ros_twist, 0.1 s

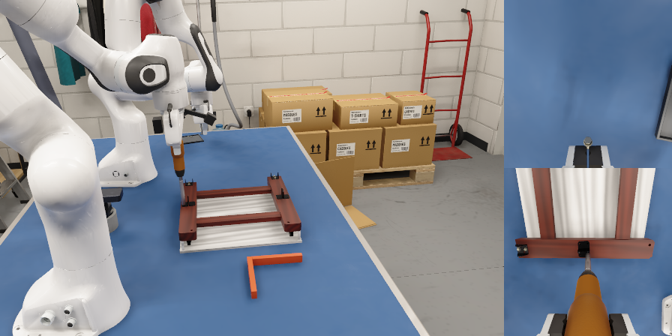R 239 -20 233, 4 0 -100, 0 -100 0, 35. L 307 631 65, 0 -28 -96, -24 93 -27, 2. Camera 319 -1138 618, 9 92 -38, 99 -11 -3

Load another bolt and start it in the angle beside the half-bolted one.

right_twist: {linear: {x: 0.000, y: 0.000, z: 0.000}, angular: {x: 0.00, y: 0.00, z: 0.00}}
right_gripper: {position: 0.000}
left_twist: {linear: {x: 0.117, y: -0.126, z: 0.028}, angular: {x: -0.35, y: 0.19, z: 0.42}}
left_gripper: {position: 0.000}
